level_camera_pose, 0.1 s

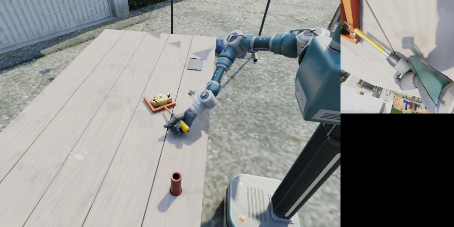R -22 723 689, -91 -9 -40, -4 99 -12, 0, tips 10 47 121, 17 51 124, 6 39 72, -10 39 71, -22 38 69. Base. Camera 1538, 0 69 73, 100 1 0
R494681422409491460496599488000t500500500i500500500m500500500r500500500l500500500 B500500500

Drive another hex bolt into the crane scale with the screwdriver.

R495681421409499459503600492000t509526486i506473484m500501497r500501496l502501491
